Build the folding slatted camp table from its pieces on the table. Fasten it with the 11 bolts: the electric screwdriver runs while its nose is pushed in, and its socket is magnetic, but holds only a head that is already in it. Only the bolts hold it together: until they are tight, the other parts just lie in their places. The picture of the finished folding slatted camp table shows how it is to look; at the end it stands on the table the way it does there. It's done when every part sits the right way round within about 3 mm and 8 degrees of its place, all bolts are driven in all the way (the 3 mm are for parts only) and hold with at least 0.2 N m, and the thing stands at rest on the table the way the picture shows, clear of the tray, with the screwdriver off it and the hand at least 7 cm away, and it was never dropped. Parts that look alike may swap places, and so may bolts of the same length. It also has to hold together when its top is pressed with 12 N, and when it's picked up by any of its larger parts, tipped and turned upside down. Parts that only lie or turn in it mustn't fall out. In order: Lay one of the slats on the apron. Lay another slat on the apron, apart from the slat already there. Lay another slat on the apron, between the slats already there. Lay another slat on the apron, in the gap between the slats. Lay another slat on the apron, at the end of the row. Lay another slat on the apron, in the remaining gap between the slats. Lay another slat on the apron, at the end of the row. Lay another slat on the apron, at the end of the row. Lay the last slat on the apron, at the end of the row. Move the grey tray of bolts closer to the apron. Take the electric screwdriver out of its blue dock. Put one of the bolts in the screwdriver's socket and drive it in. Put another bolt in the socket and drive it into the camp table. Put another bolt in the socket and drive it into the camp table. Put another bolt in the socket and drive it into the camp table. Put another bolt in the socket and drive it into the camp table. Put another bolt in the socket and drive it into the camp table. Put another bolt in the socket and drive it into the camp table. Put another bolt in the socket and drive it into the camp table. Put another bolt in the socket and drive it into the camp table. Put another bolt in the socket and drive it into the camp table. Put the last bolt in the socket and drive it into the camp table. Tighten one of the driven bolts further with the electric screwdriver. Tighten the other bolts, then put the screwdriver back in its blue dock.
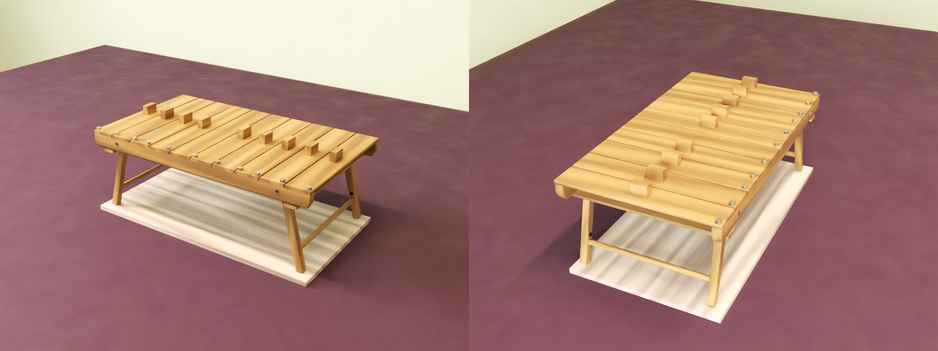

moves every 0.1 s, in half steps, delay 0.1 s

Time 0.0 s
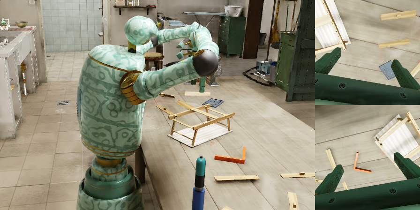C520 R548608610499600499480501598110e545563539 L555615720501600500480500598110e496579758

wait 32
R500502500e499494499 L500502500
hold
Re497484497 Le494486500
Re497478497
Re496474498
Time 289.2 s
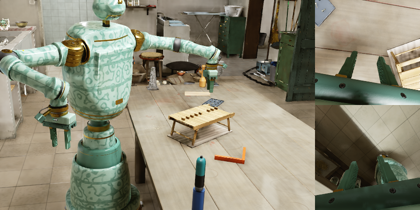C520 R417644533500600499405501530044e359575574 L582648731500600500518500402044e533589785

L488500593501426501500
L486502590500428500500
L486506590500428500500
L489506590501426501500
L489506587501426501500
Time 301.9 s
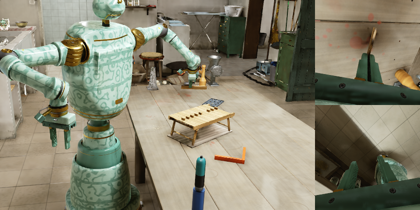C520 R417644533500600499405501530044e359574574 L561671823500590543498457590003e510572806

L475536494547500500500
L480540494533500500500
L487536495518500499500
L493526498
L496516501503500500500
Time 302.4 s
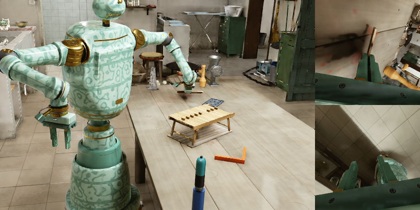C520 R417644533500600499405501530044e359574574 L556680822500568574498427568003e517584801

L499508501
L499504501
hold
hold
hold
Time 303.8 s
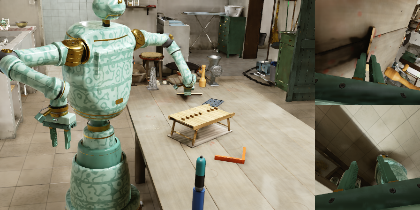C520 R417644533500600499405501530044e359574574 L555682822500567574498426567009e518586800

L500498492
L500498486
L501496483497500500504
L499486482489500500500
L496476484480500499509
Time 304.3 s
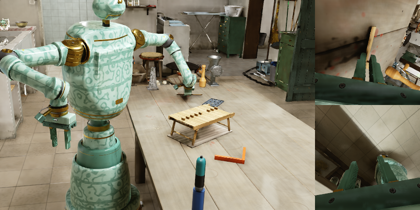C520 R417644533500600499405501530044e359574574 L555682819500568574498426568012e518586800

L493466493465500500500
L492460500449500501511
L490460510438500501500e438418533
L491462517432500501509
L492466521435500501500
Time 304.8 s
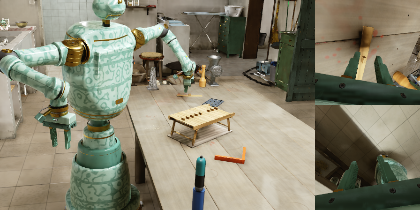C520 R417644533500600499405501530044e359574574 L554673817500589545498455589032e508569807

L495468521442500500503
L500478514456500497500
L500486508473500498500
L500492506487500498500
hold
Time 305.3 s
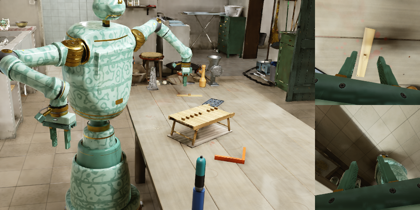C520 R417644533500600499405501530044e359575574 L552666821501600501498499600044e498564810

hold
hold
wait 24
L500500500500500500496
L507506499
L516514499501498501490
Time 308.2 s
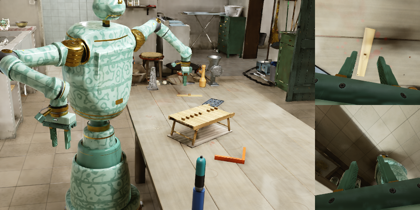C520 R417644533500600499405501530044e359575574 L552666821502600500498500600043e498564811

L524528499
L533542500500498500494
L534552498500496500500
L528556498
L518550499
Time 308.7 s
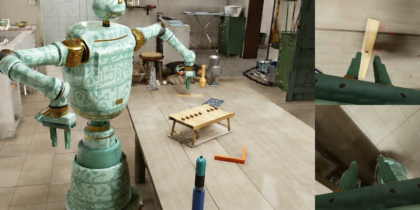C520 R417644533500600499405501530044e359575574 L559675821501600500496500600027e506572808

L511540500
L504528502
L503516500
hold
hold
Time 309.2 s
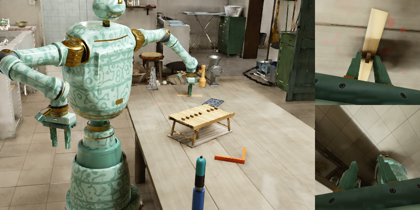C520 R417644533500600499405501530044e359575574 L562685821501600500496500600027e513579804

hold
hold
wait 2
L499500501500500500474
hold
hold
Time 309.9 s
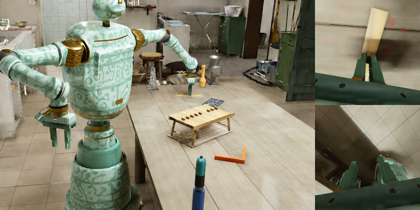C520 R417644533500600499405501530044e359575574 L562685821501600501496499600007e513579804

hold
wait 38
L500492497
L500480494500502500500
L499462487500510500500
L501446475500522500500
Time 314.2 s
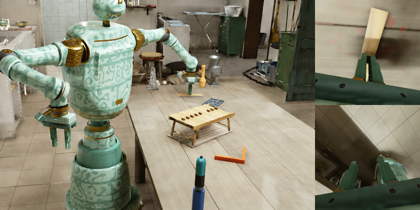C520 R417644533500600499405501530044e359575574 L562682820501600501497499600007e512578805

L505440462499536501500
L512442451499552501500
L516452444499564501500
L516460441500570500500
L513466438500572500500e494502503
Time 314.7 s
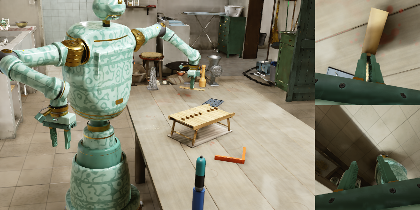C520 R417644533500600499405501530044e359575574 L566667807501600500547500588007e506571808

L512468437499570501500
L512472437499570501500
L512476437500570500500
L512478434499570499500
L514478430499570501500
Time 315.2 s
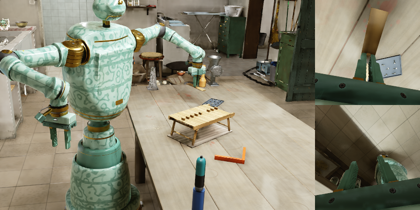C520 R417644533500600499405501530044e359575574 L569660791501600500589500546007e506572808

L515478428499570501500
L516478430500570500500
L518480428500570500500
L518482423500570500500
L518484423500570500500
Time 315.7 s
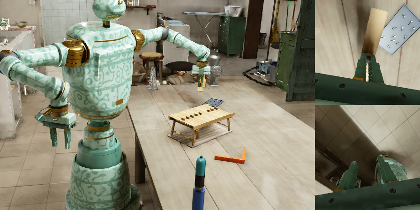C520 R417644533500600499405501530044e359575574 L574654772500600499598500481007e512575805

L518484423499570499500
L515486423499570499500e536516469
L512488423500572500500
L513488420500570500500
L515488417500570500500e543520455
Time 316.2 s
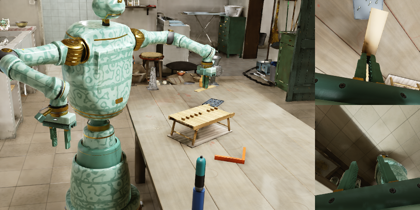C520 R417644533500600499405500530044e359574574 L579650749499600500560500420007e525583795

L520486416500570500500
L520488413499570499500
L518490414499568499500
L518490411500570500500
L520490404500570500500e542514425
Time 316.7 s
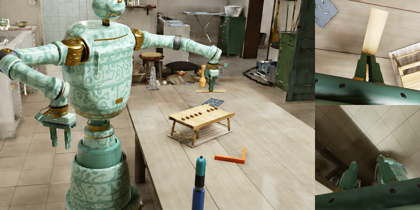C520 R417644533500600499405501530044e359574574 L584647728499600500505500400007e534587783

L519490400499568499500
L520490399499568499500
L522492400499566499500
L523494399499558499500
L526492396499550499500
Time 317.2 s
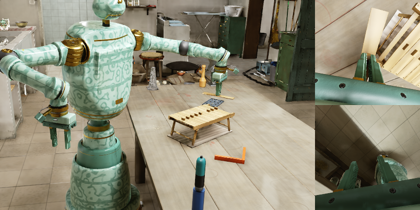C520 R417644533500600499405501530044e359574574 L591645701499600501445500416007e545591760

L523492399500538497500
L520498410500526497500
L515500428499514499500
L510500452
L506498475
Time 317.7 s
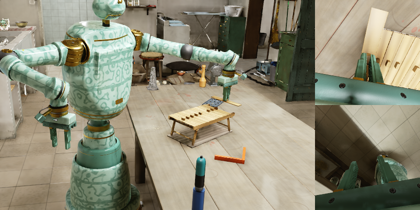C520 R417644533500600499405500530044e359574574 L597645678499600501425500434007e547591733

hold
L500500500
hold
hold
hold
hold
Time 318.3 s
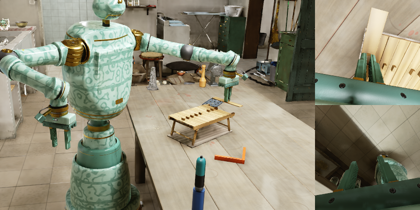C520 R417644533500600499405501530044e359574574 L597645676499600501425500434007e547591729

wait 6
L499500501
L491504508
L481512518
L472524532
L468534539501500501500
L474536530
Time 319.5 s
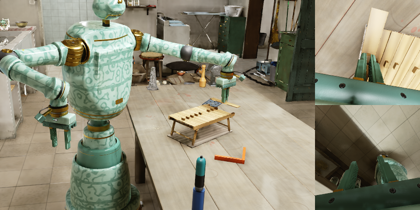C520 R417644533500600499405501530044e359574574 L594648680500600501425501434007e547594736

L480536519
L490528510
L497516506
L500506503
hold
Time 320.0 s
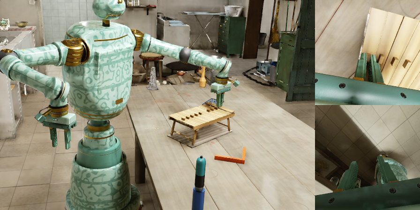C520 R417644533500600499405501530044e359574574 L589656684499600501425500434007e546598742

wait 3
L500500500
L500502500
L500506500
L500506500
L500504500
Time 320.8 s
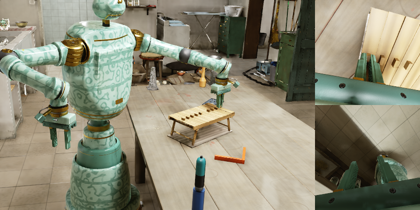C520 R417644533500600499405501530044e359574574 L589657684499600501425500434007e546598742

hold
hold
hold
hold
L499504501500500500517
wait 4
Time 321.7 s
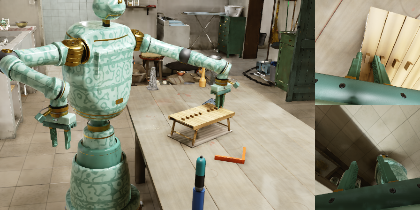C520 R417644533500600499405500530044e359574574 L589657684499600501425500434024e546599742

hold
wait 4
L501494499
L501486499
L509474492500500500505
L518462481
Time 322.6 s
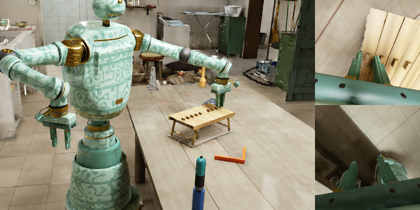C520 R417644533500600499405501530044e359574574 L590655684499600501425500434024e546598742

L522456471500500500509
L525458465
L522468468500500500506
L515480478
L507490488
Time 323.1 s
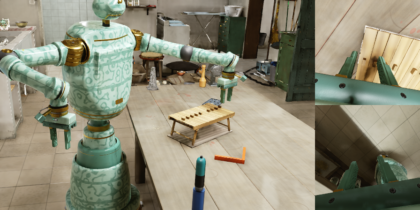C520 R417644533500600499405501530044e359574574 L596646676499600501425500434044e547593731

L504496496
hold
hold
hold
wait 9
L499498501499500499493
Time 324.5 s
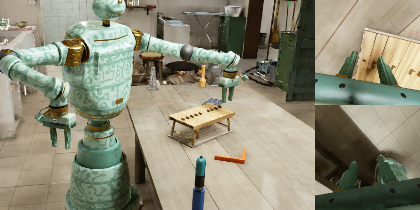C520 R417644533500600499405501530044e359574574 L597645675499600501425500434044e547592728

L494502505
L490506515500500500489
L482516528e504506543
L473530539500502500496
L472540537
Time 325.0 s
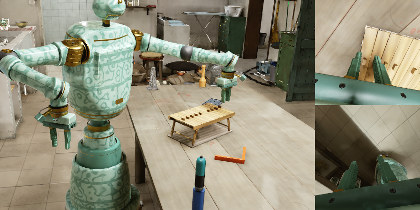C520 R417644533500600499405501530044e359574574 L595647678500600501425501434026e547593733

L478544529
L485538516
L491528508
L497512503
L499504501
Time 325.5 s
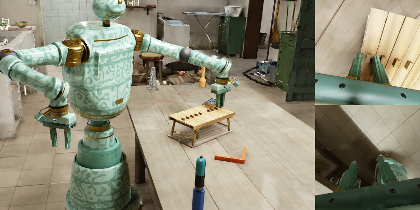C520 R417644533500600499405501530044e359574574 L590657685500600501425501434022e546598743

hold
hold
hold
L500500500500500500478
hold
hold
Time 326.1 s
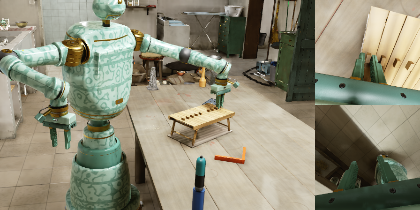C520 R417644533500600499405501530044e359574574 L590657685500600501425501434007e546598743

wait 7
L501498499
L503496497
L503498497
L503500497
hold
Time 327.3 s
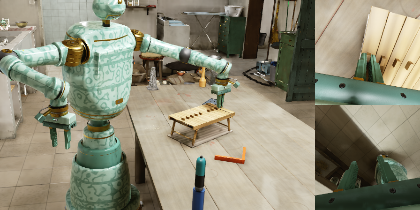C520 R417644533500600499405501530044e359574574 L590657684500600501425500434007e546598742

hold
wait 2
L500500500500500500517
hold
hold
L499500501
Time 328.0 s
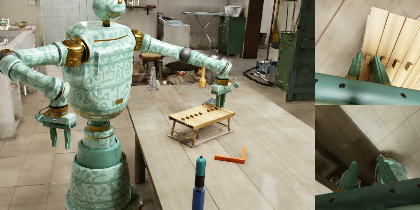C520 R417644533500600499405501530044e359574574 L590657684500600501425501434024e546598742

hold
hold
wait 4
L500498500
L503490497
L506478492500500500505
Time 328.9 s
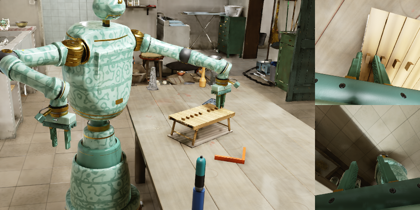C520 R417644533500600499405501530044e359574574 L590657684500600501425501434024e546598742

L512464483
L518454475500500500509
L525454468
L527464467500500500506
L522476474
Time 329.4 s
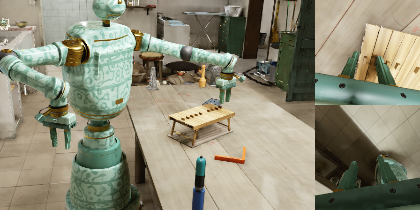C520 R417644533500600499405501530044e359574574 L595647678500600501425500434044e547593734

L515484484
L507490493
hold
hold
hold
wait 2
